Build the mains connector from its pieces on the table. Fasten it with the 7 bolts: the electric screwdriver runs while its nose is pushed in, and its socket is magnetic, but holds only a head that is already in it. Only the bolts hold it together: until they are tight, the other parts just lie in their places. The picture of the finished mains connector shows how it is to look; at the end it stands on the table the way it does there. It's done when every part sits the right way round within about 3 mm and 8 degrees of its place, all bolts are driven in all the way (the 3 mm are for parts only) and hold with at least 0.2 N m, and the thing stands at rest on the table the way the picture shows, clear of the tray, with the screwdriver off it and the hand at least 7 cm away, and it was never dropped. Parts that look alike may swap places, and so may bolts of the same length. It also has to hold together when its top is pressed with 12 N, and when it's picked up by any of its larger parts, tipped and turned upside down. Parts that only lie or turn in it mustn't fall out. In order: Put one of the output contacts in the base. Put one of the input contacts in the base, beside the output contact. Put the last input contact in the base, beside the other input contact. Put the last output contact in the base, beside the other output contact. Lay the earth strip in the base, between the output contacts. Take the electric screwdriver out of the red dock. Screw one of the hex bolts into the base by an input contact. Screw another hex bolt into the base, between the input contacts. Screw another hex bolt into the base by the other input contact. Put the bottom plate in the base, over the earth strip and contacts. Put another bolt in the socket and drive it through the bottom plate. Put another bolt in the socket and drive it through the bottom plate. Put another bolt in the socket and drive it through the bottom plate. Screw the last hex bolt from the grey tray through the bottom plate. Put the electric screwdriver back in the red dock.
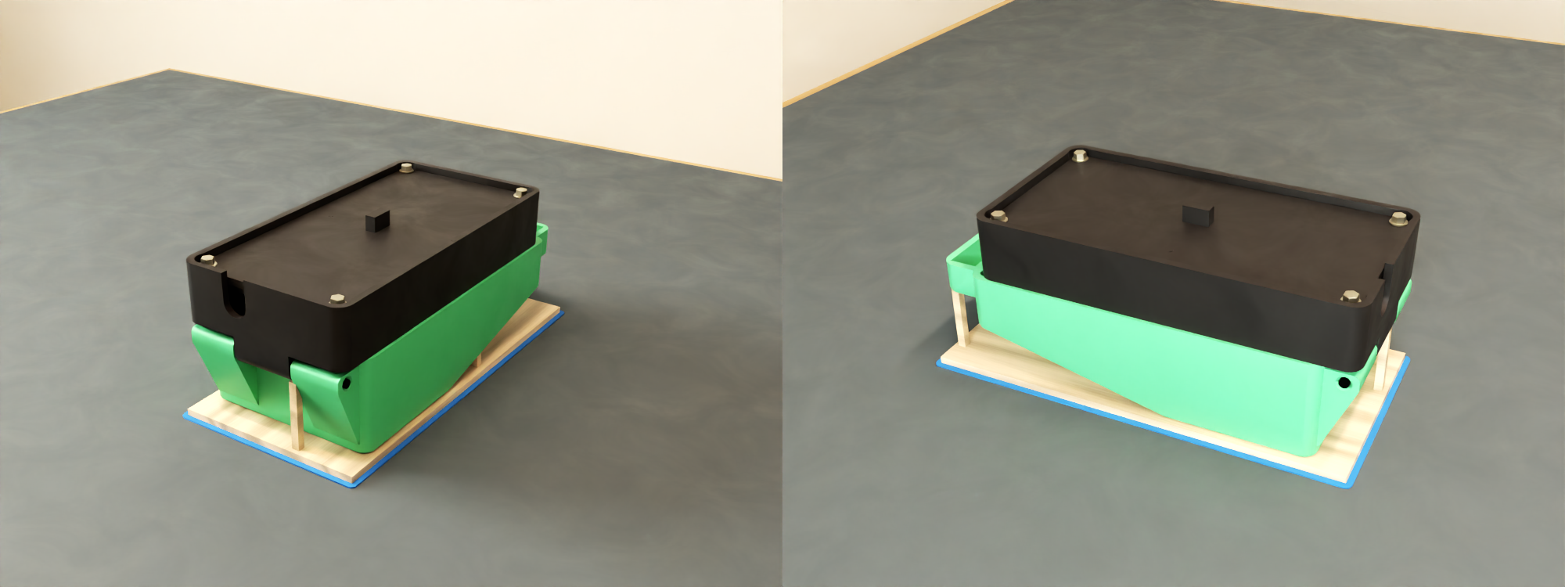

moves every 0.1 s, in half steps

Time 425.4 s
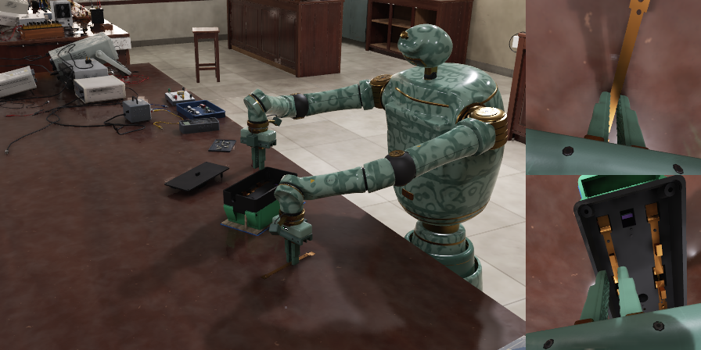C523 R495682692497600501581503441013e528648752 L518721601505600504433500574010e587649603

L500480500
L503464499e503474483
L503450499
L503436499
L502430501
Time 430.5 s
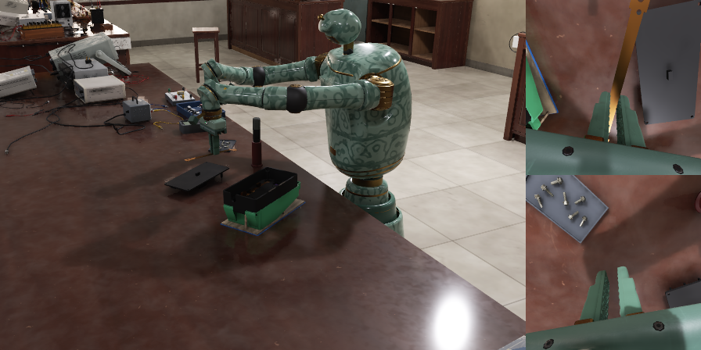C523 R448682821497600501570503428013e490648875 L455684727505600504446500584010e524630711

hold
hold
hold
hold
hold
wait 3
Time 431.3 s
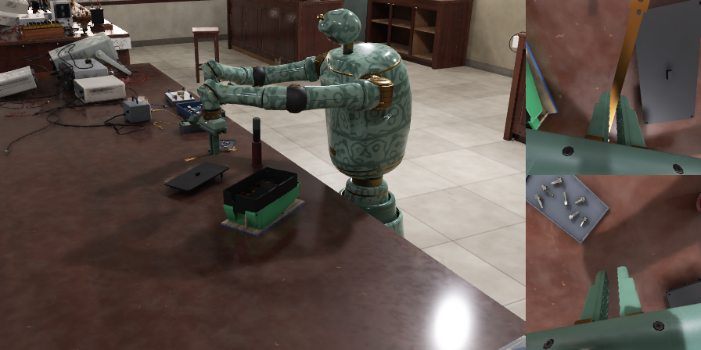C523 R448682821497600501570503428013e490648875 L455684727505600504446500584010e524630711

hold
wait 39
L509498492500498500500
L520498481500494500500
L537496464500490500500
L552496449500486500500
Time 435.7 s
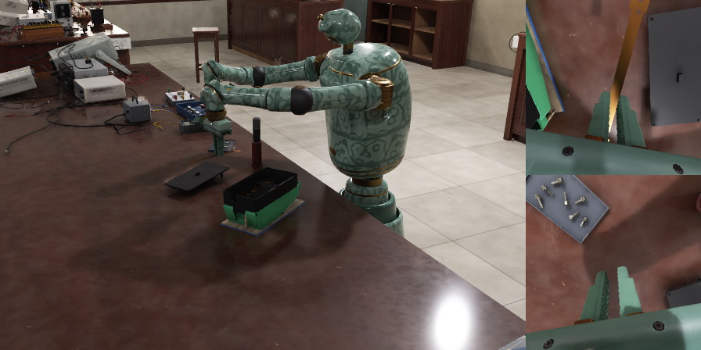C523 R448682821498600501570503428013e490648875 L459684723505600503443500582010e527629703

L562498439500484500500
L567498435500482500500
L569498431501482498500
L568498433499482497500
L568498433498482499500
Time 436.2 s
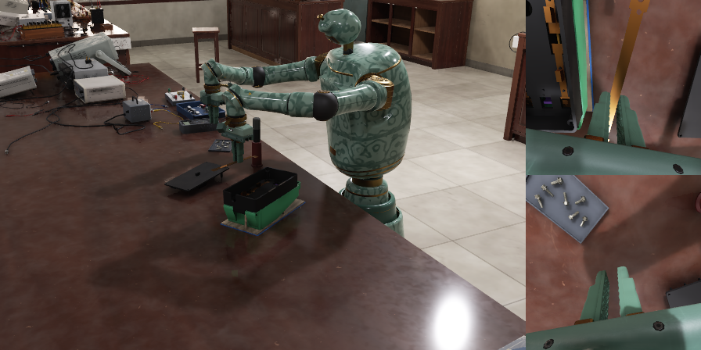C523 R448682821498600501570503428013e490648875 L478684704503600503429500570010e544628682

L568498433500482500500
L568498433501482498500
L566500432499482497500
L560504440498484499500
L552510449500486500500
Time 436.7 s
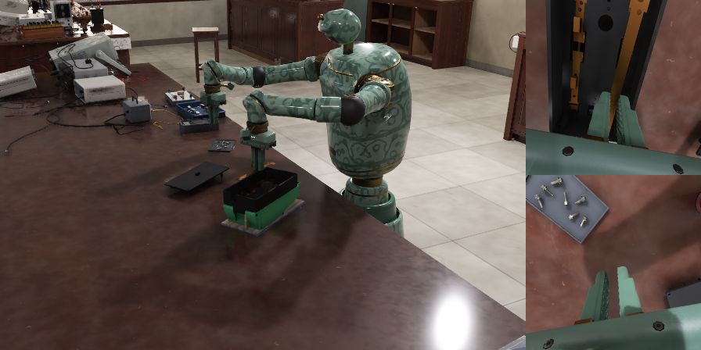C523 R448682821497600501570503428013e490648875 L495685686502600503419500558010e563628669

L535524467500490500500
L516538484
L506546494
L502546497
L503536499500498500500
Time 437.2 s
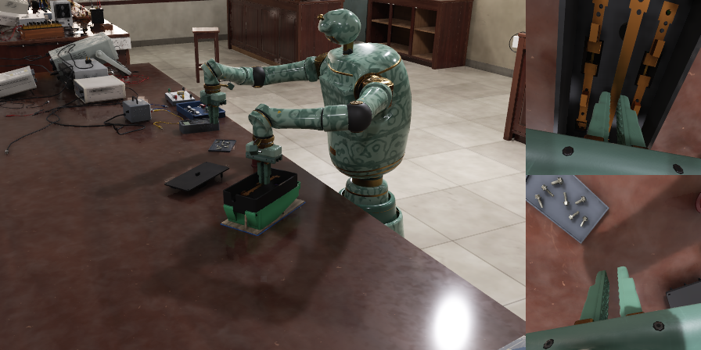C523 R448682821497600501570503428013e490648875 L498695683503600504417500555010e568632666

L502524501
L499512502
hold
L502498501
hold
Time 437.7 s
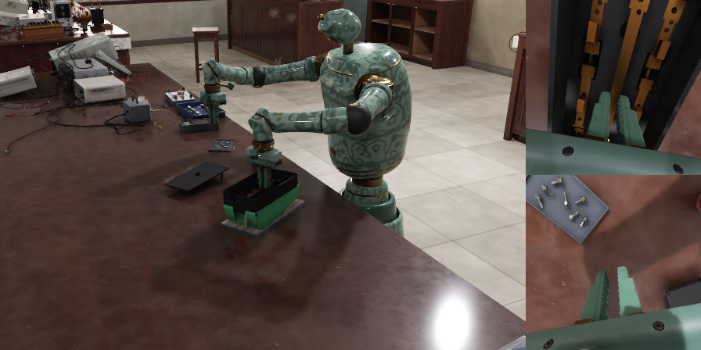C523 R448682821497600501570503428013e490648875 L498698683503600504416500555010e567634667

hold
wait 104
L502500501499500502500
L500502500495500504500
L501504498492500507500
L503504499492500507500
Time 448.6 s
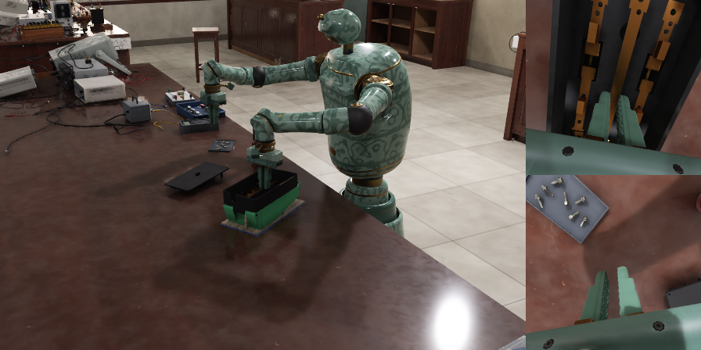C523 R448682821497600501570503428013e490648875 L498699683499600500416500555010e568634666

L502504501494502506500
L502504501496502502500
L502504501
L500504500
L501502498
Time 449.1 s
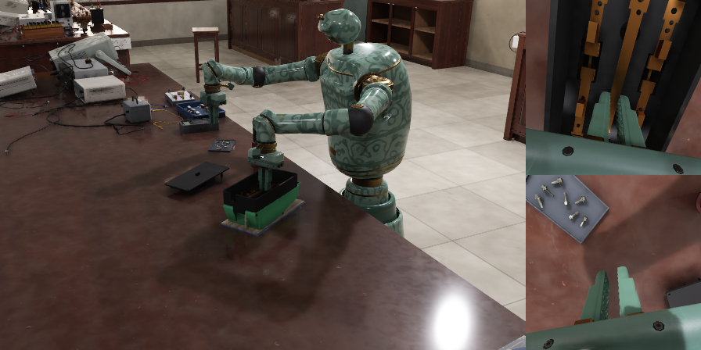C523 R448682821497600501570503428013e490648875 L498700683498600497417500556010e569635666

hold
L501500498
L498500499
hold
hold
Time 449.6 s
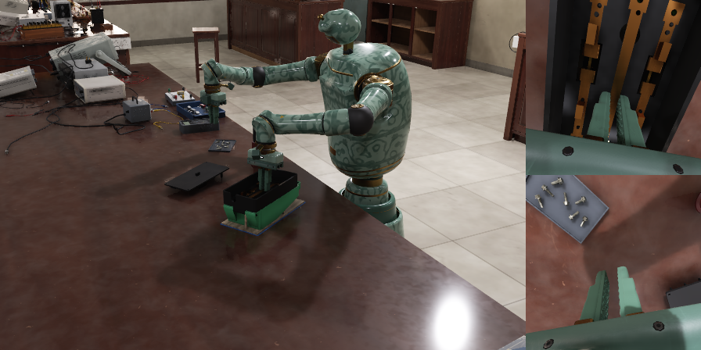C523 R448682821497600501570503428013e490648875 L498700682498600497417500556010e569635666

L501500498
hold
L500500500
L501500503
L502502504501500498500
hold
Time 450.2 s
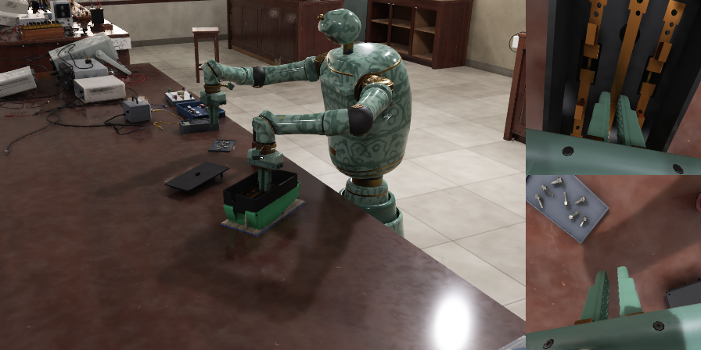C523 R448682821497600501570503428013e490648875 L498701682498600498417500556010e569635666

L502502501503500499500
hold
hold
hold
hold
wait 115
